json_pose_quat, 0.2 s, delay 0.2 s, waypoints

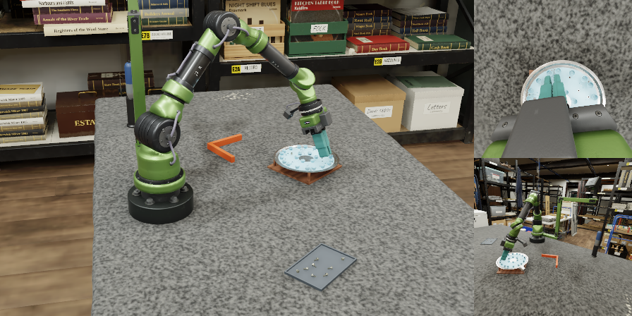R 489 115 827, 29 -26 -92, -68 -74 0, 6. Camera -90 -1337 1534, 19 88 -43, 98 -21 1
{"arm": {"position": [0.489, 0.115, 0.827], "rotation": [0.072, 0.913, -0.356, 0.184], "gripper": 0.006}}

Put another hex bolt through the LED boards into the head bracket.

{"arm": {"position": [0.488, 0.114, 0.820], "rotation": [0.064, 0.914, -0.349, 0.195], "gripper": 0.005}}
